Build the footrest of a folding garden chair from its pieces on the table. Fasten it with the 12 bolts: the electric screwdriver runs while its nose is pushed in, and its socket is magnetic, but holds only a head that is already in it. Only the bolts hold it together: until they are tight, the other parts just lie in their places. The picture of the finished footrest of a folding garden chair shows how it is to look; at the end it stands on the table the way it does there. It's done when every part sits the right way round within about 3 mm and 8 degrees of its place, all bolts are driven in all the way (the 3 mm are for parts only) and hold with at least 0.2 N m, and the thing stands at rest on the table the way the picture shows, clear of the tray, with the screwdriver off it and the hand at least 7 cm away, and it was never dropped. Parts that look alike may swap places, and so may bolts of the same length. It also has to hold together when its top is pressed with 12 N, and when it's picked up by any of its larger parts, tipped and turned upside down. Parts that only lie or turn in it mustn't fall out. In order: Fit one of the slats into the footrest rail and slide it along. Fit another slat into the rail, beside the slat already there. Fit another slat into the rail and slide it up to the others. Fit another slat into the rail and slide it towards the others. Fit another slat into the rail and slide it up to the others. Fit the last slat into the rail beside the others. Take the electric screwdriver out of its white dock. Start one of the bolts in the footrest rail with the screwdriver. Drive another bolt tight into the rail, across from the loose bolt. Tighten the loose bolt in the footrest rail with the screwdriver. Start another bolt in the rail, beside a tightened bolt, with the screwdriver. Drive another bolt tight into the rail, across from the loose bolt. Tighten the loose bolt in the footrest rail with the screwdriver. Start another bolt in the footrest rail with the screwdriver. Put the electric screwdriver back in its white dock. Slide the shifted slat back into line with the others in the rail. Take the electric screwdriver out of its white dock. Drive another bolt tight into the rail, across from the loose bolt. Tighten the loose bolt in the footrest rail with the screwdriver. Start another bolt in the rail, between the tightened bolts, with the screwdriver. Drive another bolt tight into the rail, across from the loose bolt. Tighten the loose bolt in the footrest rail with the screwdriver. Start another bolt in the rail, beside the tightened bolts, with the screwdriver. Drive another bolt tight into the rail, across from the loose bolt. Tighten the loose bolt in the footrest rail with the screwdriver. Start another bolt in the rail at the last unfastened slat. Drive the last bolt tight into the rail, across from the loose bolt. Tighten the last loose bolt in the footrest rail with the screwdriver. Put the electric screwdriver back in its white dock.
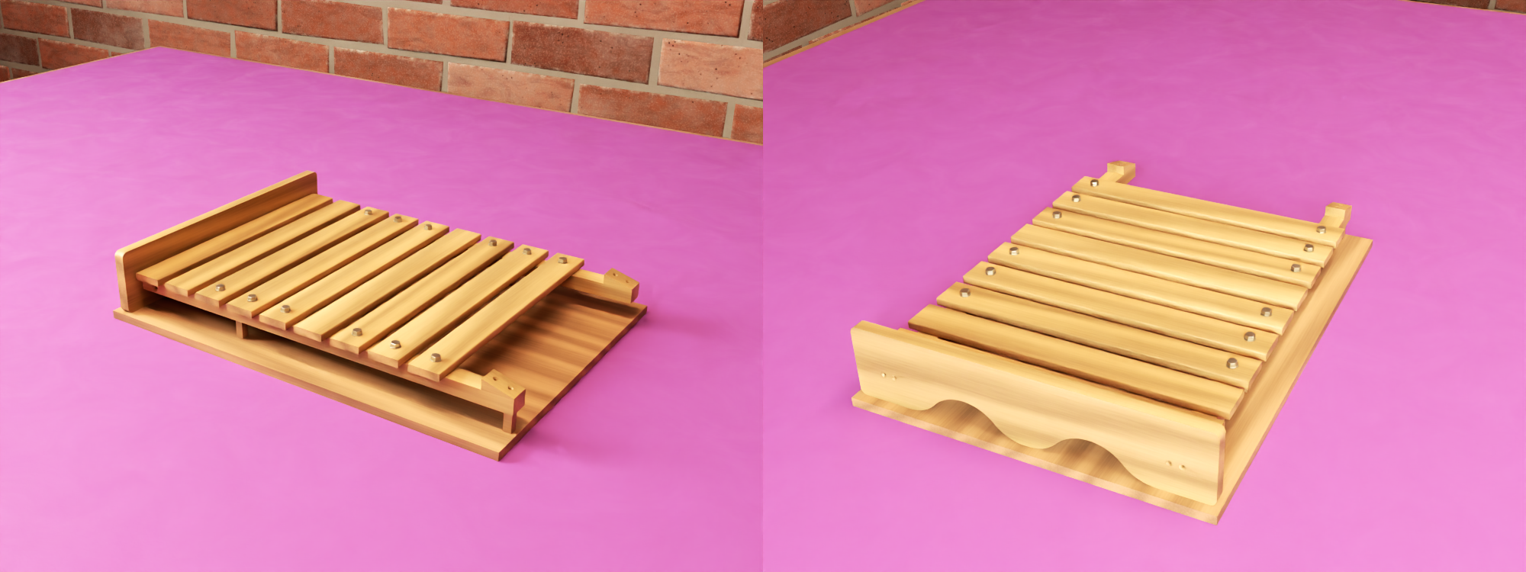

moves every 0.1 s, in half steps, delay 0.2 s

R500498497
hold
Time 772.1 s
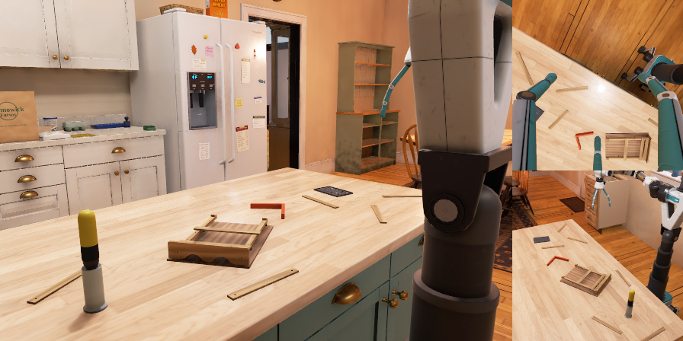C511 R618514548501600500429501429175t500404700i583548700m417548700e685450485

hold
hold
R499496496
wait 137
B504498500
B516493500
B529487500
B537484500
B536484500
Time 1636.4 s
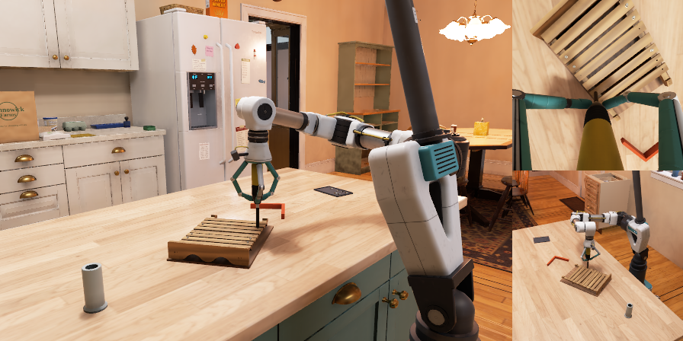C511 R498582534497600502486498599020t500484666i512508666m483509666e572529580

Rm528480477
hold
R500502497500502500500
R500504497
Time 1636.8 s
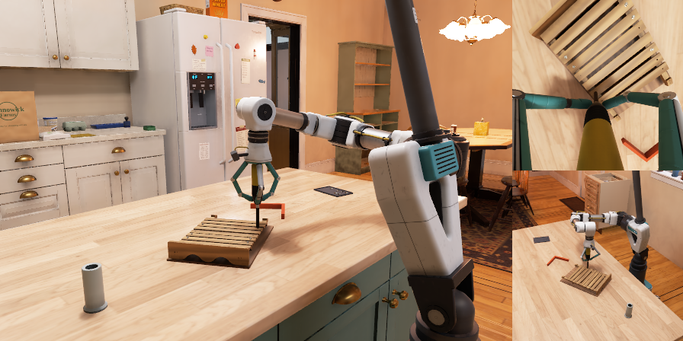C511 R498582534497600502487498599020t500484666i512508666m484509666e572529580

hold
hold
hold
R499504496500502500500
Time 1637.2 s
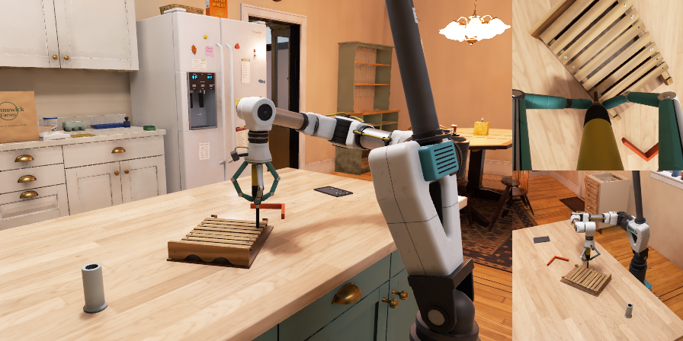C511 R498582534497600502488498599020t500484666i512508666m484509666e572529580

hold
hold
Rm527480477
R500504497500502500500
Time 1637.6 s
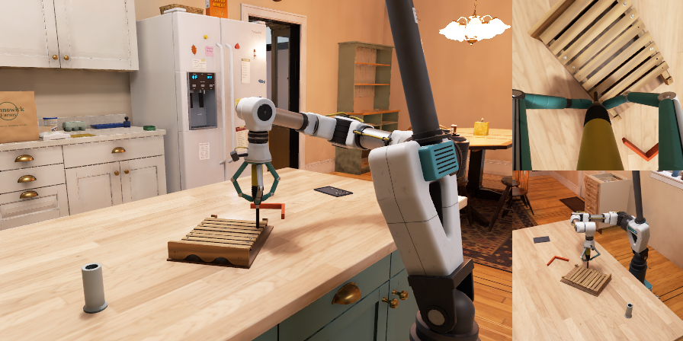C511 R498583534497600502488497599020t500484666i512508666m483509666e572529580

hold
Rm528480477
hold
R500504497
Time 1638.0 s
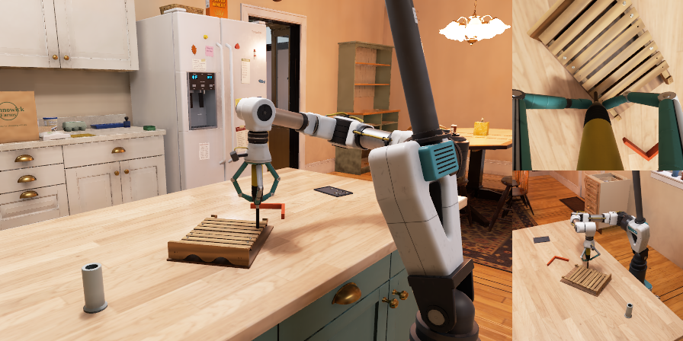C511 R498583534497600502489497599020t500484666i512508666m483509666e572529580

R500504497500502500500
hold
hold
R500506497
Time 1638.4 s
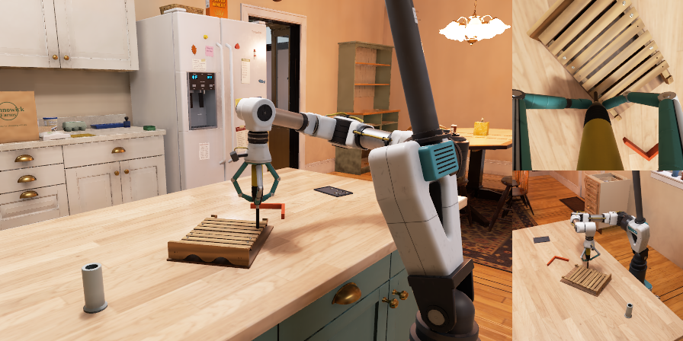C511 R498583534497600502490497599020t500484666i512508666m483509666e572530580

hold
R500504497500502500500
hold
R500504497i483489487
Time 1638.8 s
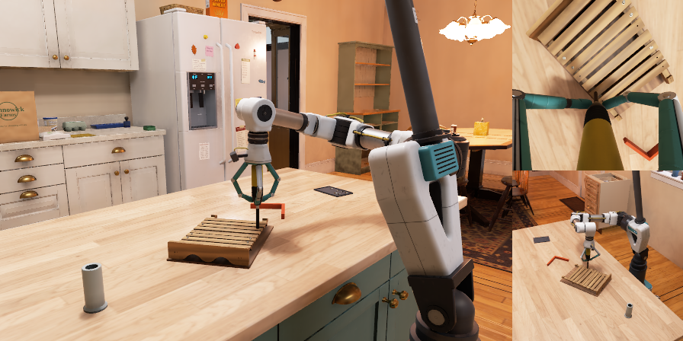C511 R498583534497600502490497599020t500484666i512508666m483509666e572530580

Rt500521485m528480476
R499506496500502500500i481492487m526478476
R497496497500500500500i479494487
Rm523477478
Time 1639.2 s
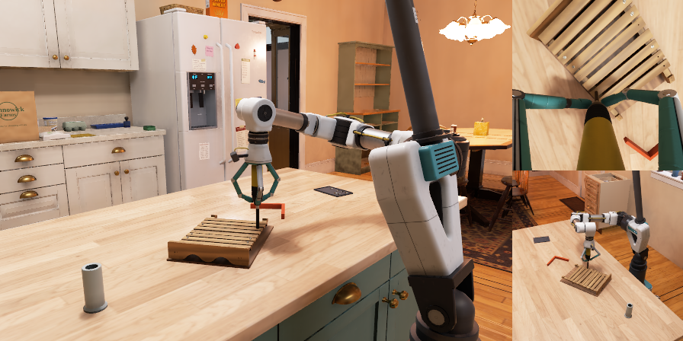C511 R498583534497600502490498600020t500483666i515506666m487511666e572530580

Rm522477478
Rm523477478
Ri480493487
hold
